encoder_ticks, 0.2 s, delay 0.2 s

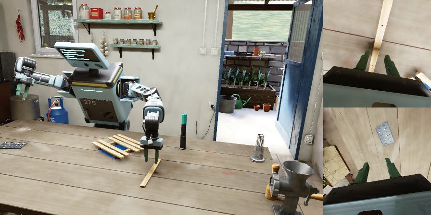R joints 151 71 -90 123 -85 94 143, 457 -330 328, 42 0 -91, -91 1 -42, 48. L joints 126 49 -120 42 -68 76 -13, 600 570 75, 0 0 -100, -3 -100 0, 44. Torso joints 365. Base. Camera 1764 892 691, -94 -22 -26, -24 97 3
3765,2852,1029,3452,1080,3117,3678,48,3481,2606,681,2527,1277,2913,1905,44,365,0,0,2048

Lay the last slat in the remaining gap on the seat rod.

3765,2851,1029,3452,1080,3116,3678,48,3476,2605,682,2525,1277,2909,1904,36,365,0,0,2048
